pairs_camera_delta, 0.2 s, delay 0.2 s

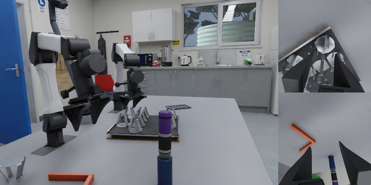R -176 104 674, 24 97 3, 53 -15 83, 75. L -54 77 1113, 3 99 17, 82 -12 56, 57. Camera 344, -3 -99 -16

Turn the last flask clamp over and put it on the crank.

R: position x=-68 y=+26 z=-43 rotation rx=-0.1 ry=+17.1 rz=+1.8 | L: position x=+20 y=-26 z=+6 rotation rx=-1.5 ry=-3.0 rz=-0.9
